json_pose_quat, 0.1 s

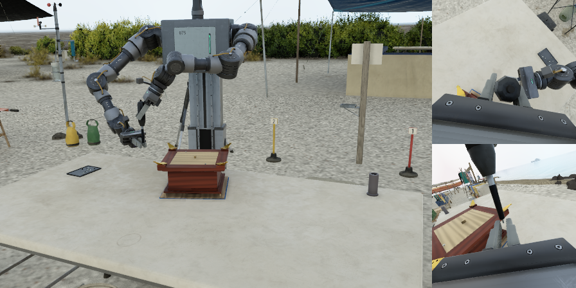R 561 -160 201, 70 70 -16, 71 -71 0, 12. L 573 -161 335, 25 -53 -81, -91 -42 -1, 31. Base. Camera 2355 507 698, -95 -18 -26, -18 98 -2
{"right": {"position": [0.561, -0.160, 0.201], "rotation": [0.245, -0.704, -0.292, -0.599], "gripper": 0.012}, "left": {"position": [0.573, -0.161, 0.335], "rotation": [0.162, 0.802, -0.513, 0.259], "gripper": 0.031}, "base": [0.000, 0.000, 0.000]}

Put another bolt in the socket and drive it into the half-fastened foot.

{"right": {"position": [0.555, -0.166, 0.198], "rotation": [0.252, -0.709, -0.287, -0.593], "gripper": 0.017}, "left": {"position": [0.569, -0.156, 0.341], "rotation": [0.162, 0.799, -0.519, 0.257], "gripper": 0.000}}
